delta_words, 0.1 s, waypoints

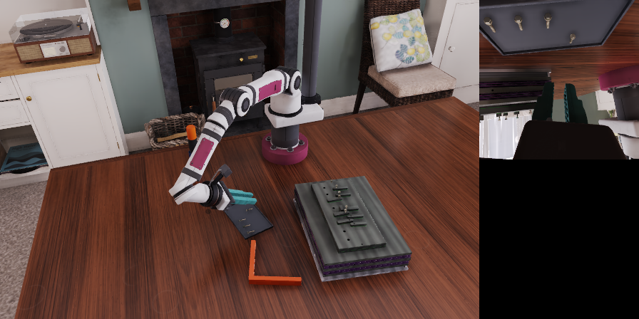R -8 769 857, 69 56 47, -44 -19 88, 12. Camera 1604, -3 59 81, 100 5 0

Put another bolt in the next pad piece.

R left 18 down 29 away 19 tipnear 8 ccw 1 tipright 9
